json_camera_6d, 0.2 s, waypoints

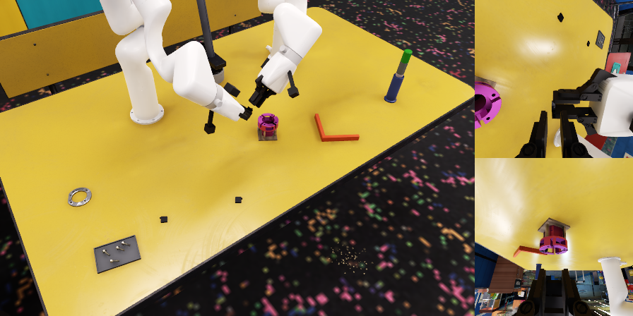R 16 -147 1184, 58 19 79, -57 -60 56, 19. L 67 -191 1188, -59 77 24, -56 -18 -81, 16. Camera 1674, 1 -69 -73
{"right": {"position": [0.016, -0.147, 1.184], "rotation": [-0.581, 0.780, 0.232, -0.575, -0.595, 0.562], "gripper": 0.019}, "left": {"position": [0.067, -0.191, 1.188], "rotation": [0.584, 0.608, -0.538, -0.560, -0.178, -0.809], "gripper": 0.016}}

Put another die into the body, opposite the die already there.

{"right": {"position": [0.016, -0.147, 1.184], "rotation": [-0.581, 0.780, 0.232, -0.575, -0.595, 0.562], "gripper": 0.000}, "left": {"position": [0.060, -0.184, 1.190], "rotation": [0.600, 0.604, -0.524, -0.547, -0.167, -0.820], "gripper": 0.016}}
